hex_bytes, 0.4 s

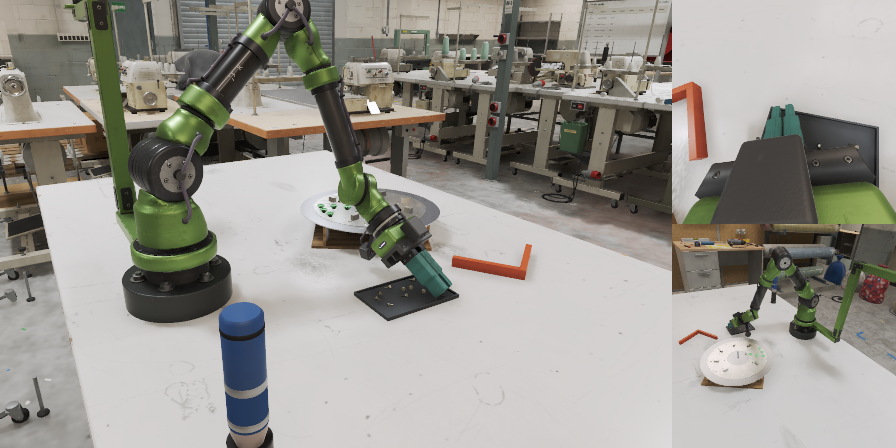R 175 380 721, 62 62 -48, -61 0 -79, 6. Camera 401, 0 35 94, 100 -1 0

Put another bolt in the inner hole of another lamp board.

8558007BE800800800FFA
